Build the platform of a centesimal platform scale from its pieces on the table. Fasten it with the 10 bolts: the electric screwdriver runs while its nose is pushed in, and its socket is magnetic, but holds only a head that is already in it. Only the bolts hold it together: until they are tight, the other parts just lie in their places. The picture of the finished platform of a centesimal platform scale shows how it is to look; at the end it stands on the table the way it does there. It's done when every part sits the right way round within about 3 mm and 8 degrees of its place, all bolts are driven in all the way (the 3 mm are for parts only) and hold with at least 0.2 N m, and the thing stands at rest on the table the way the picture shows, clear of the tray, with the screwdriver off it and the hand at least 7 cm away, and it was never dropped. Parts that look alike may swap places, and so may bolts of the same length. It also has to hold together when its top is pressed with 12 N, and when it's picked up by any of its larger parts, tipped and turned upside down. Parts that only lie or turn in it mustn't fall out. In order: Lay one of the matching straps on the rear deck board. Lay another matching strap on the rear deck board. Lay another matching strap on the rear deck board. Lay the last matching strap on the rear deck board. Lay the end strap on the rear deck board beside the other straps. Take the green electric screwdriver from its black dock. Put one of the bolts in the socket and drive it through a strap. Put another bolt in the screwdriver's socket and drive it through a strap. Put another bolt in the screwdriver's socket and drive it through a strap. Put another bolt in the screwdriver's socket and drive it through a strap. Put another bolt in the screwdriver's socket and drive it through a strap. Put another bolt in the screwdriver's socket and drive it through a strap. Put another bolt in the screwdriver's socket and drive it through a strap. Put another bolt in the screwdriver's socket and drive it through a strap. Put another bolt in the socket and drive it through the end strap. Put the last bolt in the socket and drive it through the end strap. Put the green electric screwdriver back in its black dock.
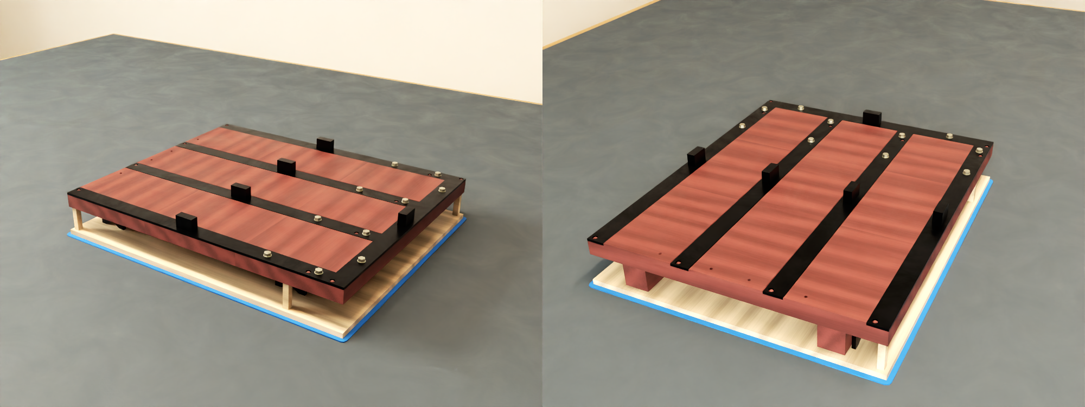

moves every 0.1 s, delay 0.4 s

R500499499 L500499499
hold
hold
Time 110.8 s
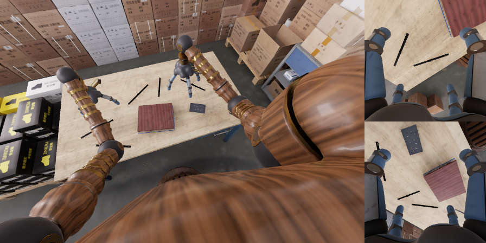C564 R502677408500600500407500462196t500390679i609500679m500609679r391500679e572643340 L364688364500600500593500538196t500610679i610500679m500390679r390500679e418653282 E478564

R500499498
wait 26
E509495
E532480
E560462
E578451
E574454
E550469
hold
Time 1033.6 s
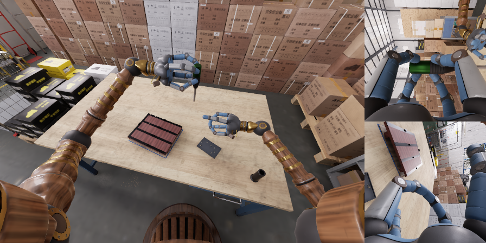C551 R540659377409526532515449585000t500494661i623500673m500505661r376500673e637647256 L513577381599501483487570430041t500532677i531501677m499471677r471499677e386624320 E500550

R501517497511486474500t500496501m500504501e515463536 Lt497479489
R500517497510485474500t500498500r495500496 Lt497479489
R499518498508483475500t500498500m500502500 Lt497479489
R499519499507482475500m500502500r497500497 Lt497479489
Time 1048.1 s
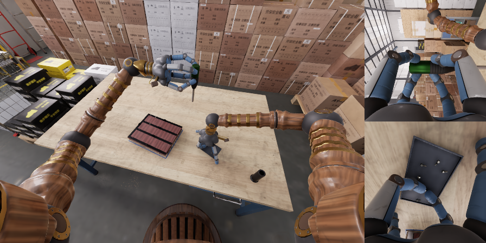C551 R542709365500600500409500459007t500487663i635500666m500514663r363500665e628596325 L512578381598501483487570430041t500532677i531501677m499471677r471499677e385624319 E500550

R500492499r498500498 Lt497479489
R499487501r495500496 Lt497480489
R497483505i505500496 Lt497480489
R496482507r497500497 Lt497479489
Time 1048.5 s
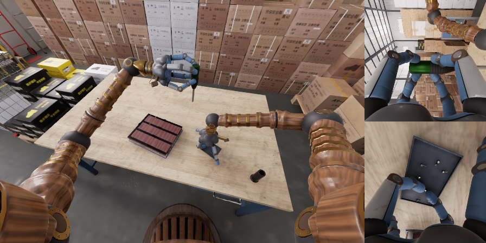C551 R542709365500600500409500459010t500486663i641500662m500515663r356500659e628596325 L512578381598501483487570430041t500532677i531501677m499471677r471499677e385624319 E500550

R496485507 Lt497479489
R497491505i501500499 Lt497479489
R499496502 Lt497480489
R500498500 Lt497480489
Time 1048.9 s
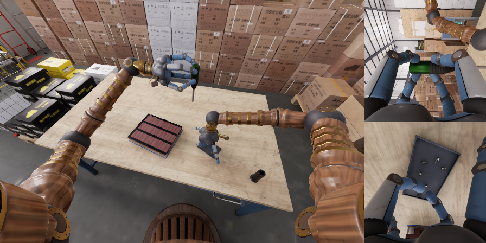C551 R541704366500600500409500459010t500486663i643500660m500515663r355500658e629594326 L512578381598501483487570430041t500532677i531501677m499471677r471499677e385624319 E500550

Lt497479489
Lt497479489
Lt497480489
Lt497480489
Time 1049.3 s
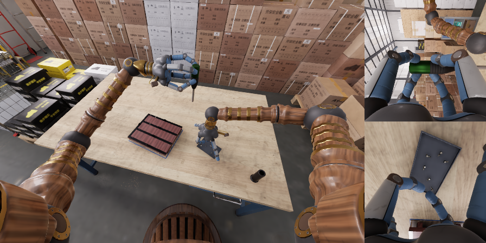C551 R540700368500600500409500459010t500486663i646500657m500515663r354500657e628591327 L512578381598501483487570430041t500532677i531501677m499471677r471499677e385624319 E500550

Lt497480489
Lt497479489
Lt497479489
Lt497480489
Lt497480489
Lt497480489
Lt497479489
Lt497479489
Lt497480489
Lt497480489
Lt497480489
Lt497480489
Lt497480489
Lt497480489
Lt497480489
Lt497480489
Lt497480489
Lt497480489
Lt497480489
Lt497480489
Lt497480489
Lt497480489
Lt497480489
Lt497480489
Lt497480489
Lt497480489
Lt497480489
Lt497480489
Lt497480489
Lt497480489
Lt497480489
Lt497480489
Lt497480489
Lt497480489
Lt497480489
Lt497480489
Lt497480489
Lt497480489
Lt497480489
Lt497480489
R500501499500499500500 Lt497480489
R501508496 Lt497480489
R502514494 Lt497480489
R502517494500499500500e498509500 Lt497480489
R502516495 Lt497480489
R501511497 Lt497480489
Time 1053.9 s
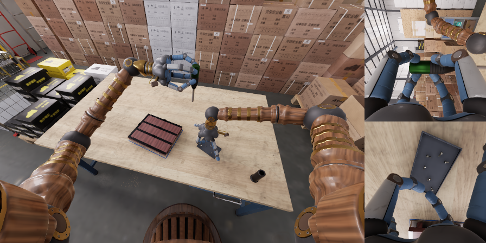C551 R540700368500600500409500458010t500486663i646500658m500515663r354500657e628592327 L512578381598501483487570430041t500532677i531501677m499471677r471499677e385624319 E500550

R500507498 Lt497480489
R499506498 Lt497480489
R499505499 Lt497480489
Lt497480489
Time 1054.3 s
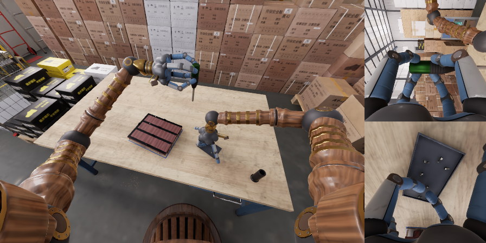C551 R541707366500600500410500457010t500486663i646500658m500515663r354500657e628594326 L512577381598501483487570430041t500532677i531501677m499471677r471499677e385624319 E500550

Rt500499501m500501501 Lt497480489
Lt497480489
Lt497480489
Lt497480489
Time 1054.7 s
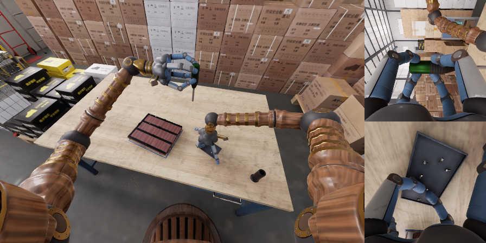C551 R541709366500600500410500457009t500486662i646500658m500514662r354500657e627596326 L512577381598501483487570430041t500532677i531501677m499471677r471499677e385624320 E500550

Rt500498502 Lt497480489
Rm500502502 Lt497480489
Lt497480489
Lt497480489
Rt500497502 Lt497480489
Rm500503503 Lt497480489
Rt500497503 Lt497480489
Lt497480489
Lt497480489
Rt500497503 Lt497480489
Lt497480489
Rm500504503 Lt497480489
Rm500504504 Lt497480489
Rt500496504 Lt497480489
Lt497480489
Lt497480489
Rm499505504 Lt497480489
Lt497480489
Lt497480489
Lt497480489
Lt497480489
Rm499506504 Lt497480489
Rt500496504 Lt497480489
Lt497480489
Lt497480489
Lt497480489
Lt497480490
Rt500495503 Lt497480490
Lt497480489
Lt497480489
Lt497480489
Lt497480489
Rt500497503 Lt497480489
Lt497480489
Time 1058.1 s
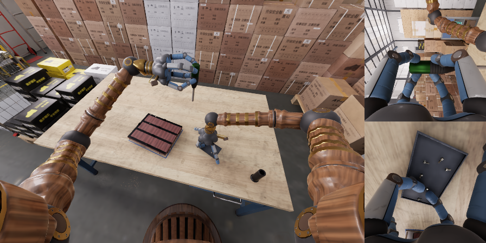C551 R541709366500600500410500457011t500485663i646500658m500515663r354500657e627596326 L512577381598501483487570430041t500532677i531501677m499471677r471499677e385624320 E500550

Rm499506503 Lt497480489
Lt497480489
Lt497480489
Rm500505504 Lt497480489
Lt497480489
Rm500504504 Lt497480489
Lt497480489
Lt497480489
Rt500498503 Lt497480489
Rt500503501m500498501 Lt497480489
Rt500505500m500495500 Lt497480489
Rt500506500 Lt497480489
Rt500505500m500495500 Lt497480489
Rt500504501m500496501 Lt497480489
Rm500496501 Lt497480489
Rt500500499i499500501m500499499r501500501 Lt497480489
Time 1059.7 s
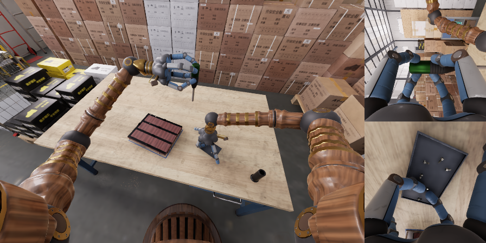C551 R541709367500600500410500457006t500488663i646500658m500514663r354500657e627596326 L512577381598501483487570430041t500532677i531501677m499471677r471499677e385624320 E500550

Rt500500499i496500503m500498498r506500505 Lt497480489
Ri495500504r507500506 Lt497480489
Ri494500505m500499500r508500506 Lt497480489
Ri493500505r506500505 Lt497480489
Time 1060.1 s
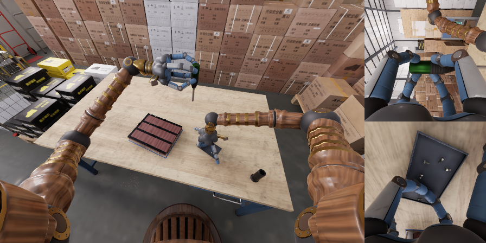C551 R541709366500600500410500457000t500493663i646500658m500508663r354500657e627596326 L512577381598501483487570430041t500532677i531501677m499471677r471499677e385624320 E500550

Ri494500505r505500504 Lt497480489
Lt497480489
Ri497500502 Lt497480489
Ri498500501 Lt497480489
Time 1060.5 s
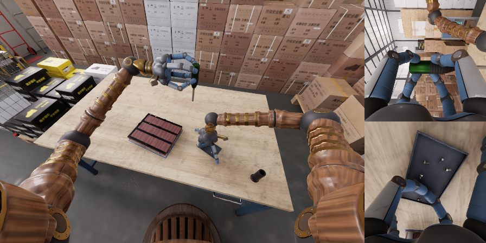C551 R541709366500600500410500457000t500493662i641500662m500508662r360500663e627596326 L512577381598501483487570430041t500532677i531501677m499471677r471499677e385623320 E500550

Lt497480489
Ri498500501r503500502 Lt497480489
Lt497480489
Lt497480489
Lt497480489
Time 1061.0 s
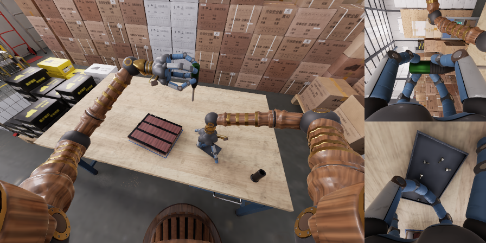C551 R541709366500600500410500457000t500493662i636500665m500508662r363500665e627596326 L512577381598501483487570430041t500532677i531501677m499471677r471499677e385624320 E500550

Lt497480489
Lt497480489
Lt497480489
Lt497480489
Lt497480489
Lt497480489
Lt497480489
Lt497480489
Lt497480489
Lt497480489
Lt497480489
Lt497480489
Lt497480489
Lt497480489
Lt497480489
Lt497480489
Lt497480489
Lt497480489
Lt497480489
Lt497480490
Lt497480490
Lt497480489
Lt497480489
Lt497480489
Lt497480489
Lt497480489
Lt497480489
Lt497480489
Lt497480489
Lt497480489
Lt497480489
Lt497480489
Lt497480489
R501499499 Lt497480489
R501496499 Lt497480489
R500493499 Lt497480490
R500491499i499500501 Lt497480490
R500491499 Lt497480489
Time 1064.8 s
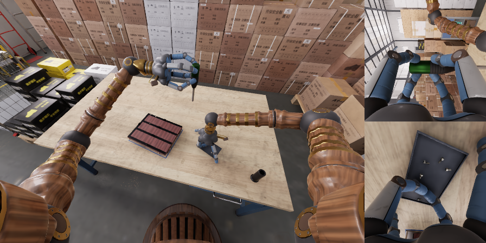C551 R541709366500600500410500457000t500493662i636500665m500508662r364500666e627596326 L512577381598501483487570430041t500532677i531501677m499471677r471499677e385624320 E500550

R500492499 Lt497480489
R500495499 Lt497480489
Lt497480489
Lt497480489
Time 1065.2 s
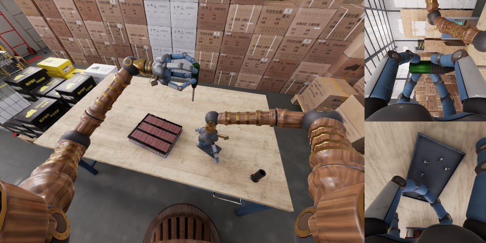C551 R541706366500600500410500457000t500493662i634500666m500508662r366500667e628595326 L512577381598501483487570430041t500532677i531501677m499471677r471499677e385623319 E500550

Lt497480489
Lt497480489
Lt497480489
Lt497480489
Lt497480489
Lt497480489
Lt497480489
Lt497480489
Lt497480489
Lt497480490
Lt497480490
Lt497480489
Lt497480489
Lt497480489
Lt497480489
Lt497480489
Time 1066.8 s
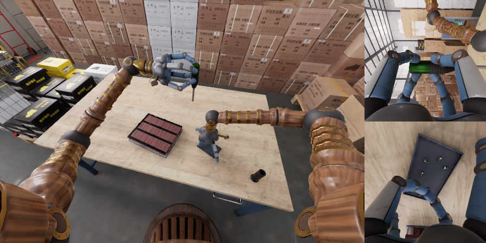C551 R541705366500600500410500457000t500493662i634500667m500508662r366500667e628594326 L512577381598501483487570430041t500532677i531501677m499471677r471499677e385624319 E500550

Lt497480489
Lt497480489
Lt497480489
Lt497480489
Lt497480489
Lt497480489
Lt497480489
Lt497480489
Lt497480489
Lt497480490
Lt497480490
Lt497480489
Lt497480489
Lt497480489
Lt497480489
Lt497480489
Lt497480489
Lt497480489
Lt497480489
Lt497480489
Lt497480489
Lt497480489
Lt497480489
Lt497480489
Lt497480489
Lt497480490
Lt497480490
Lt497480489
Lt497480489
Lt497480489
Lt497480489
Lt497480489
Rm501499499 Lt497480489
Lt497480489
Lt497480489
Rm500499499 Lt497480489
Lt497480489
Lt497480489
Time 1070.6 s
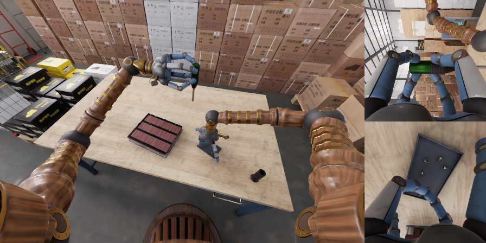C551 R541705366500600500410500457000t500493662i634500667m500508662r366500667e628594326 L512577381598501483487570430041t500532677i531501677m499471677r471499677e385624319 E500550

Lt497480489
Lt497480489
Lt497480489
Lt497480490
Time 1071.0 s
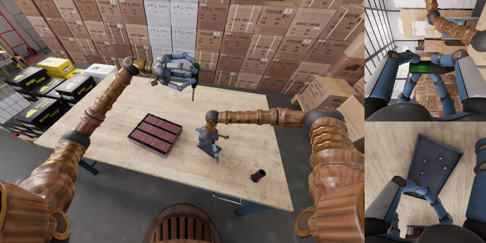C551 R541705366500600500410500457000t500493662i634500667m500508662r366500667e628594326 L512577381598501483487570430041t500532677i531501677m499471677r471499677e385624319 E500550

Lt497480490
Lt497480489
Rm499499499 Lt497480489
Lt497480489
Lt497480489
Lt497480489
Lt497480489
Lt497480489
Lt497480489
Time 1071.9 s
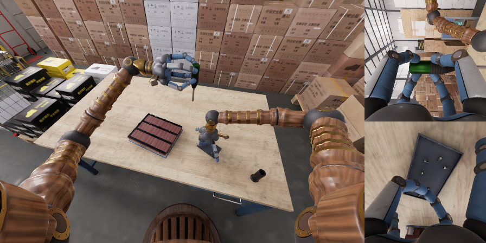C551 R541705366500600500410500457000t500493662i634500667m500508662r366500667e628594326 L512577381598501483487570430041t500532677i531501677m499471677r471499677e385624319 E500550

R500495499 L503499498t497480489
R500485498 L510499498t497480489
R500474499501504503500e508487497 L519499497t497480490e509497507
R501465500502512509500 L527499495t497480490
R501463501503518514500 L530499495t497480489
R502469502503523517500 L528499496t497480489e514498510
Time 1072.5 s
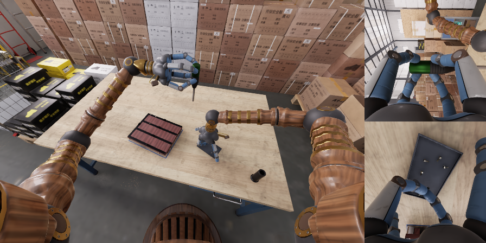C551 R541703366500600500410500457000t500493662i634500667m500508662r366500667e629593326 L513577381598501483487570430041t500532677i531501677m499471677r471499677e385624319 E500550

R501476503502525520500 L522498497t497480489
R500481503500525521500 L515499498t497480489
R500482503498524522500e522529454 L509500498t497480489
R500482503496524523500 Lt497480489
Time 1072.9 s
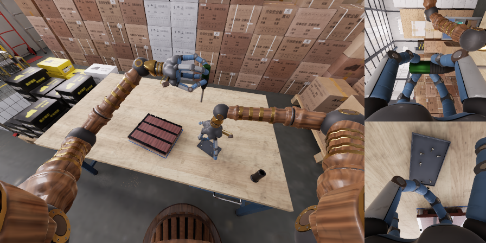C551 R541689367486599505404487476000t500493662i634500667m500508662r366500667e638590319 L525578380598501482487570430041t500532677i531501677m499471677r471499677e390623323 E500550

R500482503495523523500 L499499498t497480489
R500483503494521524500 Lt497480489
R500483503492520524500 Lt497480489
R500483502491519524500e498533462 Lt497480489
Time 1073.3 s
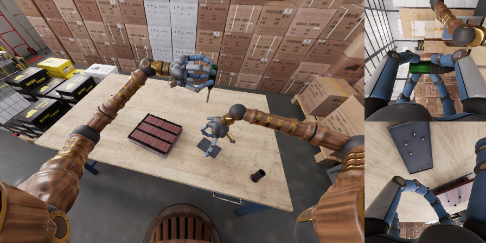C551 R540680369459590514411457513000t500493662i634500667m499508662r366500667e650600299 L531578379598501483487570430041t500532677i531501677m499471677r471499677e394622326 E500550

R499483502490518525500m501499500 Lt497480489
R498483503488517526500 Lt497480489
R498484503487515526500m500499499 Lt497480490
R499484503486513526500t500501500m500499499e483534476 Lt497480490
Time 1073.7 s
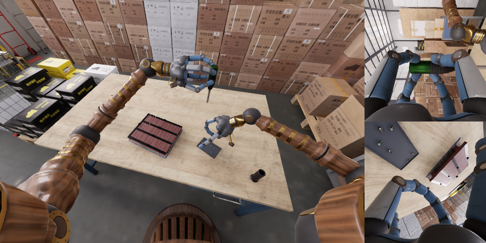C551 R539671371433571523445432548000t500493662i634500667m499508662r366500667e654618275 L531578379598501483487570430041t500532677i531501677m499471677r471499677e394622326 E500550

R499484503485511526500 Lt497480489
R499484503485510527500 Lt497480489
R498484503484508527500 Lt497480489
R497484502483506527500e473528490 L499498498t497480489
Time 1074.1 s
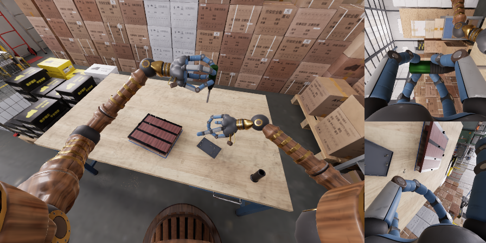C551 R538664373418549529482430569000t500493662i634500667m500508662r366500667e650630264 L531578379598501483487570430041t500532677i531501677m499471677r471499677e394622326 E500550

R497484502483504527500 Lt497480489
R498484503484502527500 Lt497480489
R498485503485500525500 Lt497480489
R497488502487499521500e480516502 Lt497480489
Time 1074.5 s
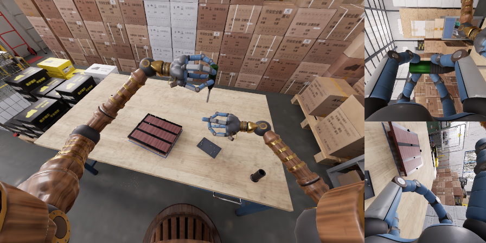C551 R538654375407518533522454586000t500494662i634500667m500508662r366500667e638647253 L531578379598501483487570430041t500532677i531501677m499471677r471499677e394622326 E500550

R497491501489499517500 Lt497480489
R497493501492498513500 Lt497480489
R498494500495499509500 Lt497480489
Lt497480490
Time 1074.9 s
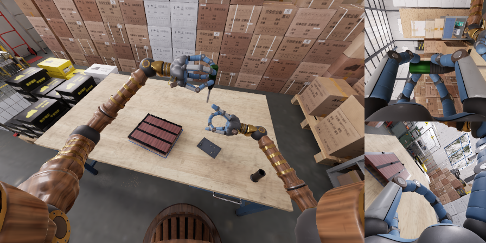C551 R538647377406491533534487593000t500494662i634500667m500508662r366500667e627656252 L531578379598501483487570430041t500532677i531501677m499471677r471499677e394622326 E500550

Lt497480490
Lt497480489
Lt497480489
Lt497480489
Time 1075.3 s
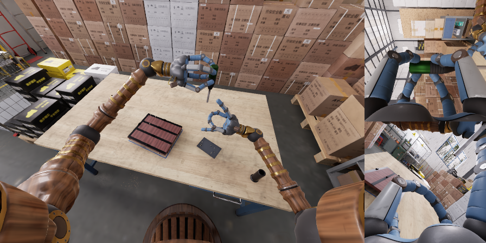C551 R537645377408481533534500594000t500494662i634500667m500508662r366500667e623659252 L531578379598501483487570430041t500532677i531501677m499471677r471499677e394622326 E500550

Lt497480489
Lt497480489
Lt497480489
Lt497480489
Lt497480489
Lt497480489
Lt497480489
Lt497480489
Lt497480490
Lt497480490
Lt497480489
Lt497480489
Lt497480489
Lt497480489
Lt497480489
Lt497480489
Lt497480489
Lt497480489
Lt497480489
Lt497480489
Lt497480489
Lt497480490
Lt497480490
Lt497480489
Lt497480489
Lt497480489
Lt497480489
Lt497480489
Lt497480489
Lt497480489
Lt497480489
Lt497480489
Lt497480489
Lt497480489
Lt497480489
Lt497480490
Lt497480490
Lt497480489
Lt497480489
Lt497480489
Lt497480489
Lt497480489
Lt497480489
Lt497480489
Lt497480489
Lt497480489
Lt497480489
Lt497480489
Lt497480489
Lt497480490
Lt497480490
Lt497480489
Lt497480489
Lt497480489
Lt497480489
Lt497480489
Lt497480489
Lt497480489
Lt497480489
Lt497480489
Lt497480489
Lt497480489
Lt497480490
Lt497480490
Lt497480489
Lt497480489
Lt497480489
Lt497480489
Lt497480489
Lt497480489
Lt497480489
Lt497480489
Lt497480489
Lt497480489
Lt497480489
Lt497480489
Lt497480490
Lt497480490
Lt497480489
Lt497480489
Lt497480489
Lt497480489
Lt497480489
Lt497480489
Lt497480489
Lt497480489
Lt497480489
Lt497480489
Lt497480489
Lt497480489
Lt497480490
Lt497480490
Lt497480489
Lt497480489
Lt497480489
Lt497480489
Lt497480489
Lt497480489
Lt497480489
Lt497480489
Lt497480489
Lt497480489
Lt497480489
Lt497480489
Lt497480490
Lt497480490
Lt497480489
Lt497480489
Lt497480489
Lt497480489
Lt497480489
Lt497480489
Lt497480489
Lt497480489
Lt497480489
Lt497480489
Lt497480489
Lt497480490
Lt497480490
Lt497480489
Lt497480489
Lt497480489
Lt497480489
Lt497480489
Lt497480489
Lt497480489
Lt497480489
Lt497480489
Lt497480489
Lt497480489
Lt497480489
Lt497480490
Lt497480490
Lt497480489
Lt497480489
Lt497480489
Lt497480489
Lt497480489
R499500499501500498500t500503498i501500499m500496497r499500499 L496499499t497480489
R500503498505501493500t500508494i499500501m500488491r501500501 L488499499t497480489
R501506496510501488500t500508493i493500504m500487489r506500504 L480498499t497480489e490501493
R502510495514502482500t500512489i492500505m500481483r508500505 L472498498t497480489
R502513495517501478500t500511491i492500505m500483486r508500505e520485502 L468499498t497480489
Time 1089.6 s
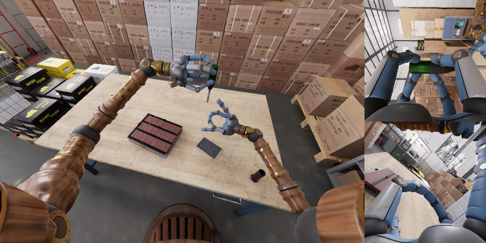C551 R537645377408481533534500594000t500494662i634500667m500508662r366500667e623659252 L531578379598501483487570430041t500532677i531501677m499471677r471499677e394622326 E500550

R504515495518500476500t500512489i492500505m500481483r508500505 L470499498t497480489
R504516495519498475500i494500503 L476498498t497480489e489501492
R504515495519496474500t500506494i504500498m500488490r496500498 L483498498t497480490
R504514495518495474500t500498499i516500490m500499498r485500491e524476510 L488498499t497480490
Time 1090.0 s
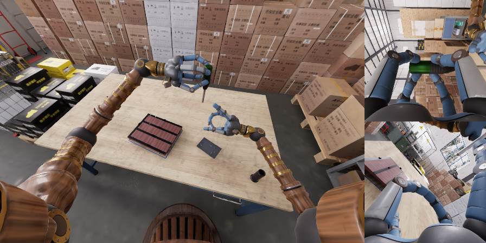C551 R538649376406493533534481592000t500495661i629500670m500506661r371500670e626657251 L523578379599501483487570430041t500532677i531501677m499471677r471499677e390623323 E500550

R504514495518493475500t500493502i520500487m500506502r484500489 L494499499t497480489
R503514495518492475500i516500488r487500491e522475515 Lt497480489
R503514495517490475500t500495502i510500492m500506503r489500491 Lt497480489
R503514494516488476500t500497500m500504501 Lt497480489
